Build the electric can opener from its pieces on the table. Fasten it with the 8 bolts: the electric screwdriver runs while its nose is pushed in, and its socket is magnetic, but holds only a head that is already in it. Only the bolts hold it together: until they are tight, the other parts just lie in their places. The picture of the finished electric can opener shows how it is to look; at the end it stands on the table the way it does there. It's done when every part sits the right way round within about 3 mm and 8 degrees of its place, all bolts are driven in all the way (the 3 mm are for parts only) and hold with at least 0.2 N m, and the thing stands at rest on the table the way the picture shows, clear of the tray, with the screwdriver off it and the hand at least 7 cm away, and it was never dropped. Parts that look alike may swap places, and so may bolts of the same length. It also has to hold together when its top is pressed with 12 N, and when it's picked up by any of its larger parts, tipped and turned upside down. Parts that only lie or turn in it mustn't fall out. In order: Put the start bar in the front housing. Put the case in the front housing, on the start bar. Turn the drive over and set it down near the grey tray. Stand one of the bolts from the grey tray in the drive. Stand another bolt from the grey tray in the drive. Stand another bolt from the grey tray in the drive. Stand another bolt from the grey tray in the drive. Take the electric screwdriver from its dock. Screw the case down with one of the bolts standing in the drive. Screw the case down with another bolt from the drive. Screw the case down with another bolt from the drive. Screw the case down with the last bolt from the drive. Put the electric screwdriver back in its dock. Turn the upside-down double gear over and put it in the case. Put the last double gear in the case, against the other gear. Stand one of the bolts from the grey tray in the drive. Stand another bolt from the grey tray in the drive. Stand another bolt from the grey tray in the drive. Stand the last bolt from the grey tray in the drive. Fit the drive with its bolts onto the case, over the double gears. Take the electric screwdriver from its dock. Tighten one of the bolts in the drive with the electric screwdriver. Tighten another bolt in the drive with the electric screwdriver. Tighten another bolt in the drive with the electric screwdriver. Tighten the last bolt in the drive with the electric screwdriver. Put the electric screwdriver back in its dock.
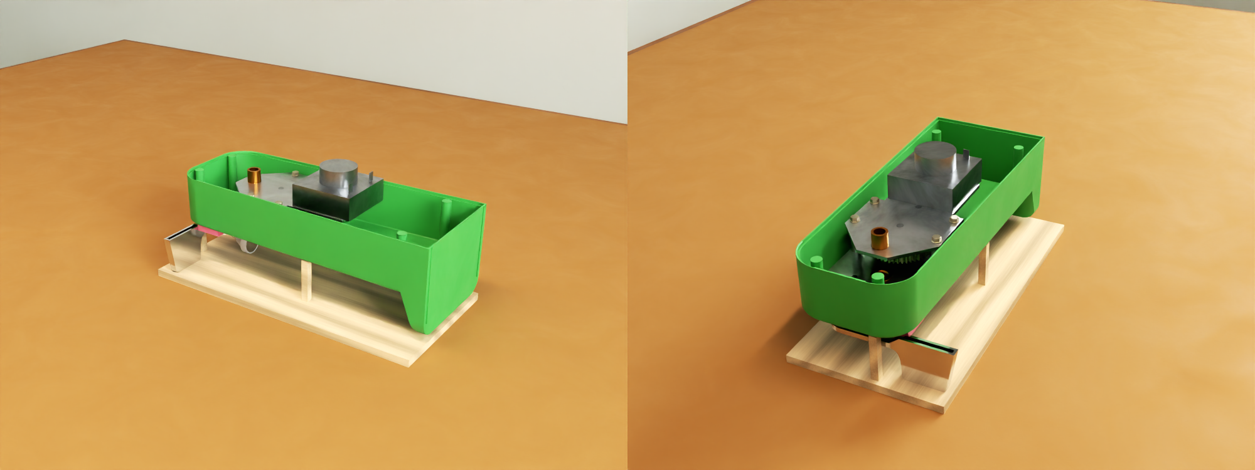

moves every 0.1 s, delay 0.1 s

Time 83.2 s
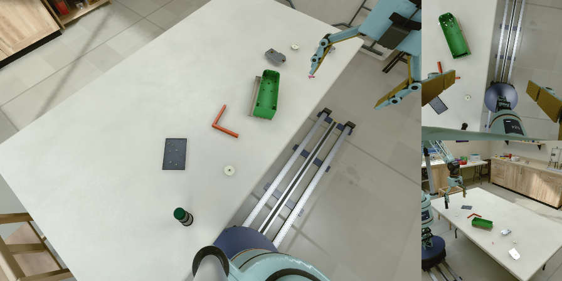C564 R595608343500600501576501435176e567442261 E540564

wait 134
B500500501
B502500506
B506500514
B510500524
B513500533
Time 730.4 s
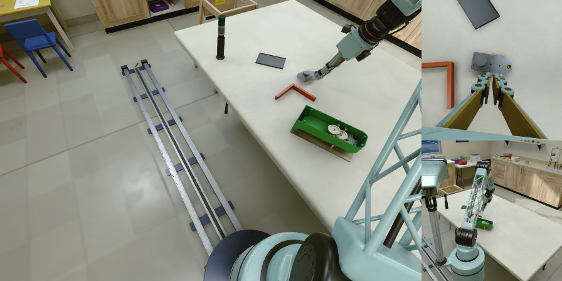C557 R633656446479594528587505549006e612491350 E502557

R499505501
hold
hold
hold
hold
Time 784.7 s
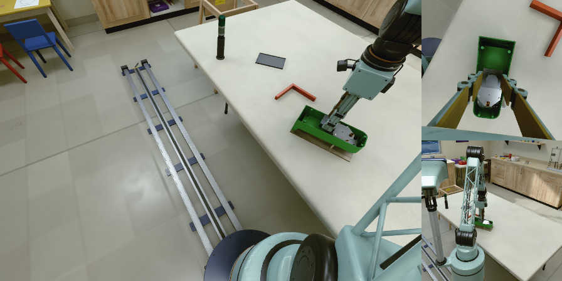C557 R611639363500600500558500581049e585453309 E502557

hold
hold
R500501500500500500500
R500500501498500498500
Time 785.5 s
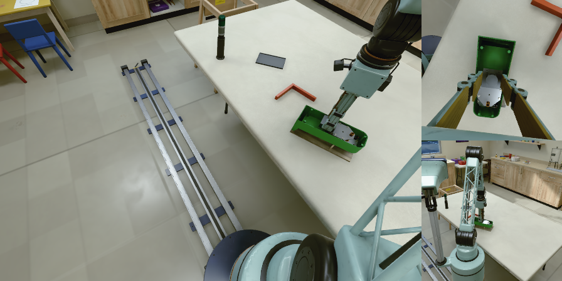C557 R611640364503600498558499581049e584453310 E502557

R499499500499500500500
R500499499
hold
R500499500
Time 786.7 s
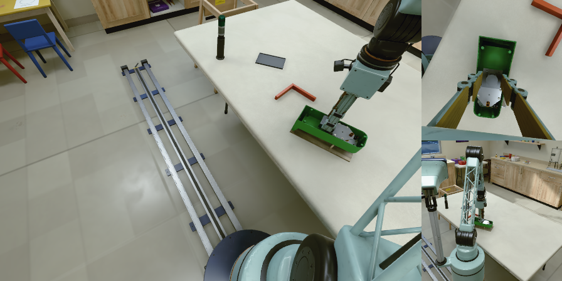C557 R611639363501600499558500581049e585453310 E502557

R500501500501500501500
R500501500501500501500
R500501500501500501500
hold
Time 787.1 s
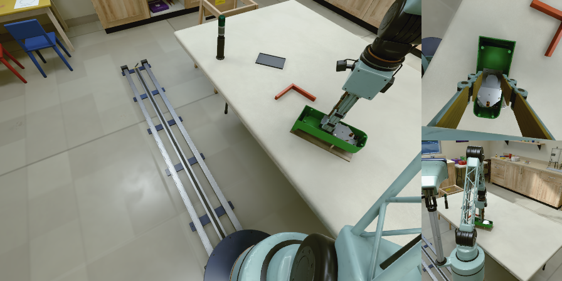C557 R611639363500600500559500581049e585453309 E502557

R500501500500500501500
hold
hold
hold
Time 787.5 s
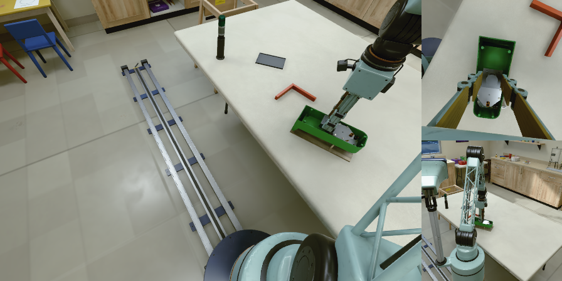C557 R611639363499600500559500581049e585453309 E502557

hold
hold
hold
hold
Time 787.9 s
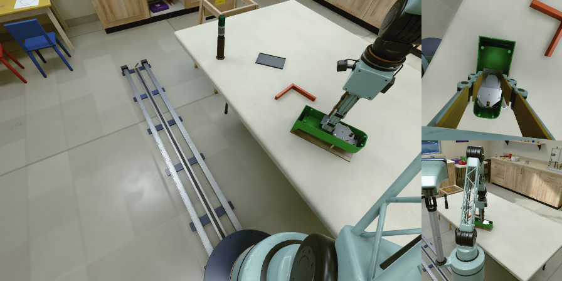C557 R611639363500600500559500581049e585453309 E502557

hold
hold
hold
hold
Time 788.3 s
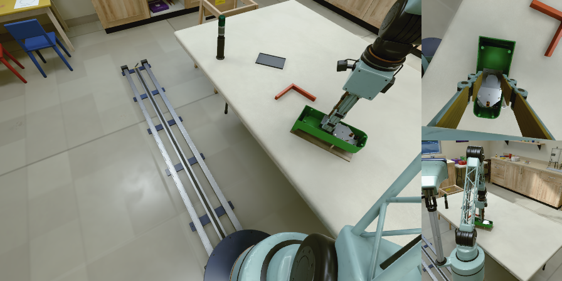C557 R611639363500600500559500581049e585453309 E502557

hold
hold
R500500500
R500499500500500500500
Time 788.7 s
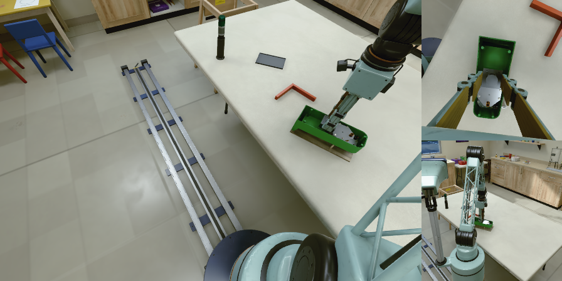C557 R611639363500600500559500581049e585453309 E502557

hold
hold
hold
hold
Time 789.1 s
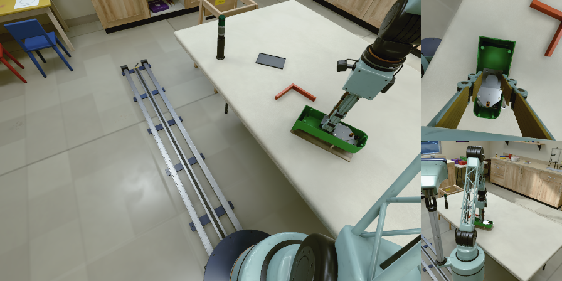C557 R611639363500600500559500581049e585453309 E502557

hold
hold
hold
hold
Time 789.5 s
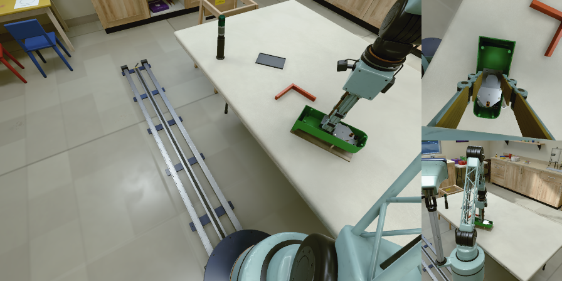C557 R611639363500600500559500581049e585453309 E502557

hold
hold
hold
hold
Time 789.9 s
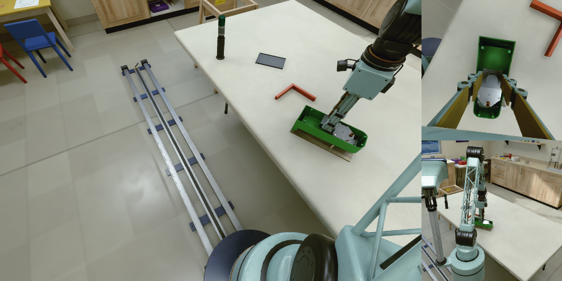C557 R611639363500600500559500581049e585453309 E502557

hold
hold
hold
hold
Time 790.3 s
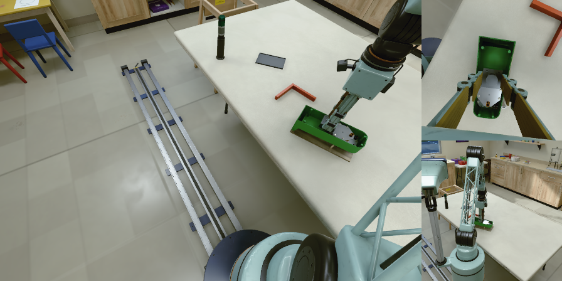C557 R611639363500600500559500581049e585453309 E502557

hold
hold
hold
hold
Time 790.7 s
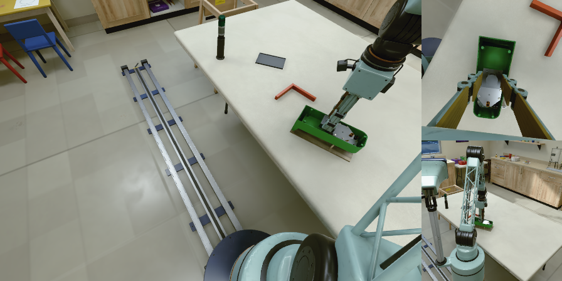C557 R611639363500600500559500581049e585453309 E502557

hold
hold
hold
hold
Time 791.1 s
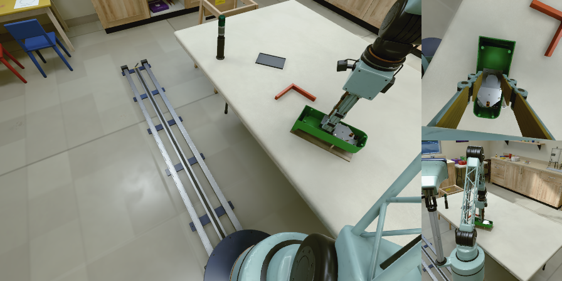C557 R611639363500600500559500581049e585453309 E502557

hold
hold
hold
hold
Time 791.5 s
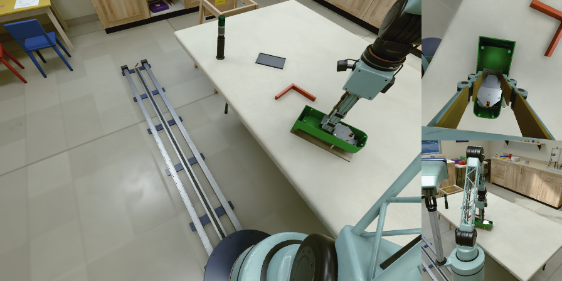C557 R611639363500600500559500581049e585453309 E502557

hold
hold
hold
hold
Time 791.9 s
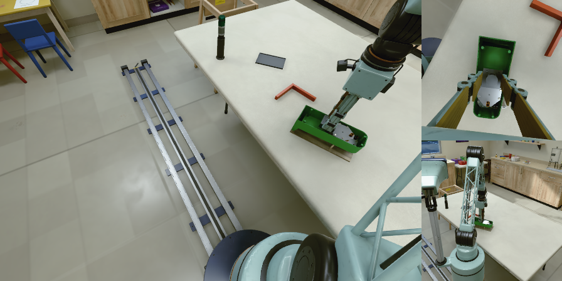C557 R611639363500600500559500581049e585453309 E502557

hold
hold
hold
hold
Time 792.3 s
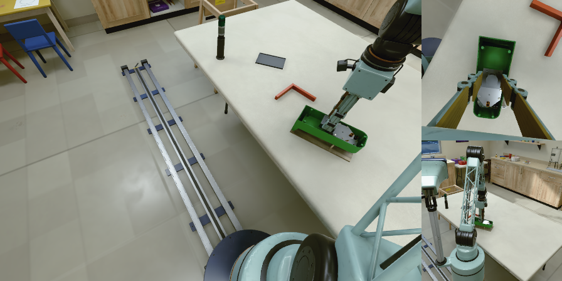C557 R611639363500600500559500581049e585453309 E502557

hold
hold
hold
hold
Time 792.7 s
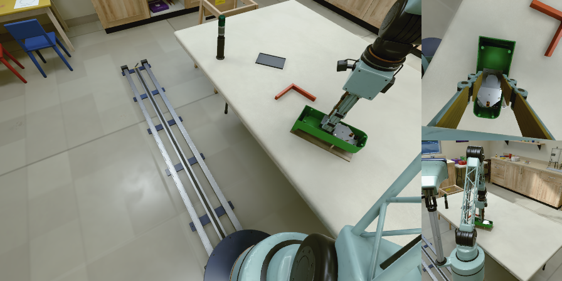C557 R611639363500600500559500581049e585453309 E502557

hold
hold
hold
hold
hold
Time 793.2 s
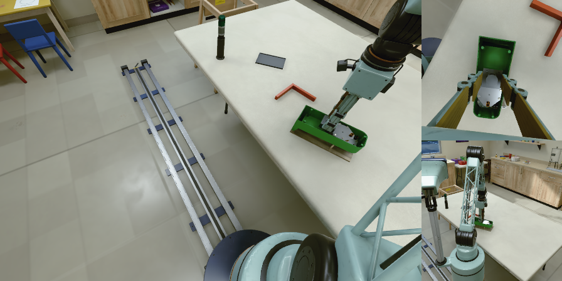C557 R611639363500600500559500581049e585453309 E502557

hold
hold
hold
hold
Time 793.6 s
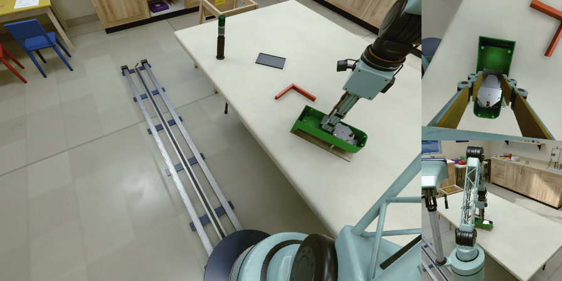C557 R611639363500600500559500581049e585453309 E502557

hold
hold
hold
hold
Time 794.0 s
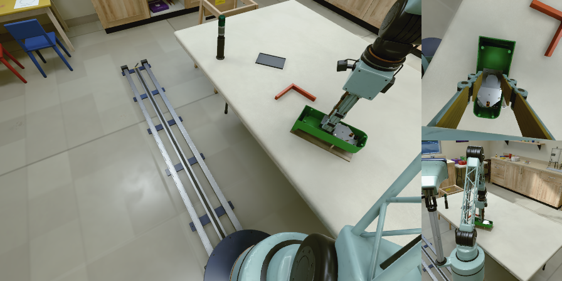C557 R611639363500600500559500581049e585453309 E502557

hold
hold
hold
hold
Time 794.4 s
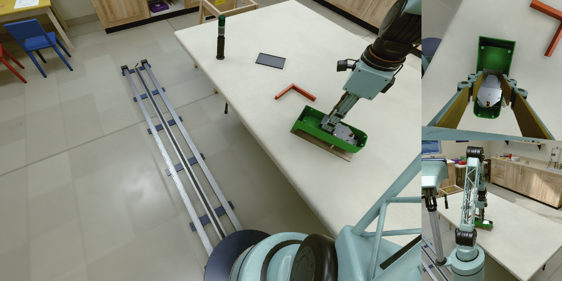C557 R611639363500600500559500581049e585453309 E502557

hold
hold
hold
hold
